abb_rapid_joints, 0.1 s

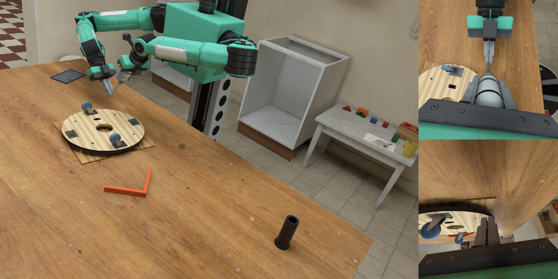R joints 62 55 -75 120 -84 52 -36, 476 -102 82, -1 70 -71, -100 -1 1, 2. L joints 106 34 -104 117 -74 47 -21, 479 -16 191, -1 -55 -84, -99 13 -7, 35. Torso joints 542. Base. Camera 1305 999 752, -71 -47 -52, -63 75 19
T_ROB_R: MoveAbsJ [62.3,55.4,-75.0,120.5,-83.6,52.3,-35.6], vmax, fine, tool0;
T_ROB_R: g_MoveTo 1.6;
T_ROB_L: MoveAbsJ [105.7,33.9,-103.9,117.5,-73.7,47.0,-20.9], vmax, fine, tool0;
T_ROB_L: g_MoveTo 34.9;
Set_torso [542.2];
Set_base [0.0,0.0,0.0];

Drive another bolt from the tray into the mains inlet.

T_ROB_R: MoveAbsJ [62.2,55.4,-74.8,120.5,-83.2,52.0,-35.9], vmax, fine, tool0;
T_ROB_R: g_MoveTo 0.1;
T_ROB_L: MoveAbsJ [102.9,34.1,-101.1,117.0,-74.9,49.3,-41.5], vmax, fine, tool0;
T_ROB_L: g_MoveTo 0.1;
Set_base [-0.1,-0.1,0.0];
